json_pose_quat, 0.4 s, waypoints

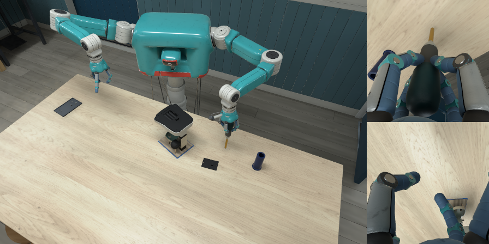R 330 -329 301, 0 0 -100, 0 100 0, 32, tips 0 -23 123, 96 0 108, 0 23 123, -93 0 112. L 491 326 177, 4 11 -99, -34 -93 -11, 17, tips 0 13 121, 15 0 122, 0 -17 123, -17 0 122. Base. Camera 1287 197 1079, -67 -8 -74, -10 99 -1
{"right": {"position": [0.330, -0.329, 0.301], "rotation": [0.001, 0.000, -1.000, 0.001], "gripper": 0.032, "thumb": [0.000, -0.023, 0.123], "index": [0.096, 0.000, 0.108], "middle": [0.000, 0.023, 0.123], "ring": [-0.093, 0.000, 0.112]}, "left": {"position": [0.491, 0.326, 0.177], "rotation": [0.056, -0.983, 0.173, -0.013], "gripper": 0.017, "thumb": [0.000, 0.013, 0.121], "index": [0.015, 0.000, 0.122], "middle": [0.000, -0.017, 0.123], "ring": [-0.017, 0.000, 0.122]}, "base": [0.000, 0.000, 0.000]}

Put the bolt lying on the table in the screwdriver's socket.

{"right": {"position": [0.329, -0.329, 0.301], "thumb": [0.000, -0.022, 0.124], "ring": [-0.096, 0.000, 0.108]}, "left": {"position": [0.489, 0.328, 0.161], "gripper": 0.002, "thumb": [0.000, -0.007, 0.108], "index": [-0.015, -0.002, 0.099], "middle": [0.000, 0.014, 0.102], "ring": [0.014, -0.002, 0.099]}}
